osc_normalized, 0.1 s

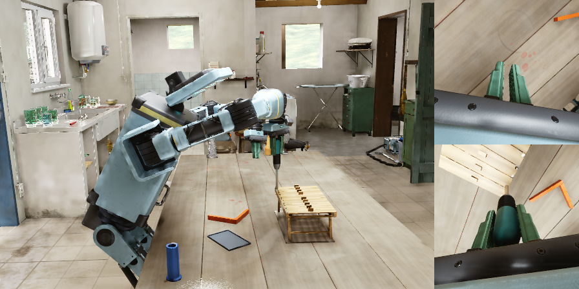R 533 -13 1038, 0 -1 -100, -75 -66 0, 31. L 469 254 959, 0 -34 -94, -77 -60 22, 10. Base. Camera 319 -1681 1416, -2 98 -20, 100 1 -3

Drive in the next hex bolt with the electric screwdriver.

[-0.001, 0.000, 0.025, 0.003, -0.002, 0.001, 1.00, 0.000, 0.000, 0.000, 0.000, 0.000, 0.000, 0.82, 0.000, 0.000, 0.000]
